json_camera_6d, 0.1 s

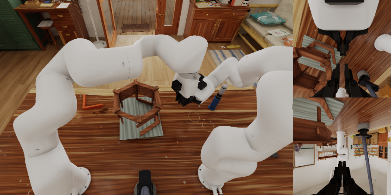R 197 20 717, -80 59 -9, 53 65 -55, 2. L 156 1 658, 0 64 77, 53 65 -55, 11. Camera 804, 0 -64 -77
{"right": {"position": [0.197, 0.020, 0.717], "rotation": [0.265, 0.485, 0.833, 0.532, 0.647, -0.546], "gripper": 0.002}, "left": {"position": [0.156, 0.001, 0.658], "rotation": [0.848, -0.406, 0.340, 0.530, 0.650, -0.545], "gripper": 0.011}}

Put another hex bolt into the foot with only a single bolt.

{"right": {"position": [0.197, 0.020, 0.717], "rotation": [0.265, 0.485, 0.833, 0.532, 0.647, -0.546], "gripper": 0.000}, "left": {"position": [0.160, 0.003, 0.663], "rotation": [0.848, -0.407, 0.340, 0.530, 0.650, -0.544], "gripper": 0.011}}
